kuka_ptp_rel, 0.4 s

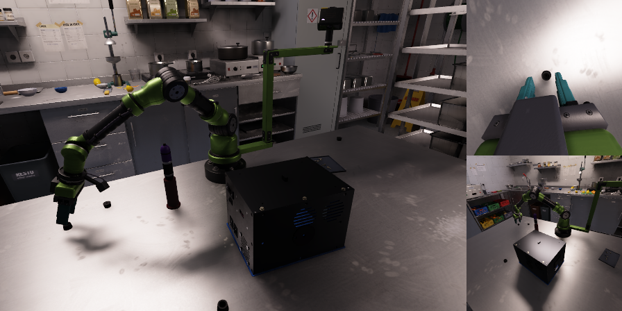R joints 52 49 -39 86 20 41 -3, 87 -558 51, -10 -37 -93, -97 26 0, 44. Camera 886 -369 524, -83 38 -42, 43 90 -3

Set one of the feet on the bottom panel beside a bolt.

PTP_REL {A1 0.59, A2 0.75, A3 0.51, A4 -0.39, A5 0.45, A6 -0.56, A7 -0.08}
